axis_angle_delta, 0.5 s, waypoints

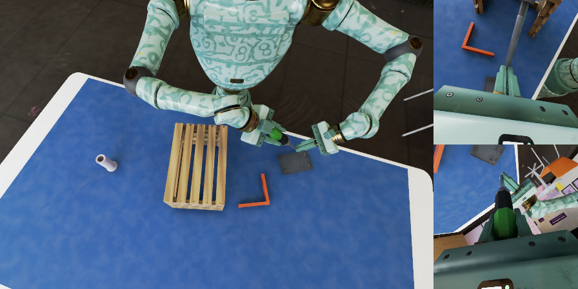R 478 115 333, 4 81 -58, -87 31 38, 34. L 453 237 189, 11 -69 -72, -99 -16 1, 2. Base. Camera 766 -79 910, -40 0 -92, -4 100 2

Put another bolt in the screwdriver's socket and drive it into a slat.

right position: -0.1 -0.1 0.1; rotation: 0.96 0.18 -0.22 0.4; gripper: 2.4
left position: -0.1 0.0 0.0; rotation: -0.99 0.01 -0.16 0.1; gripper: 1.7
base: 0.0 0.1 0.1
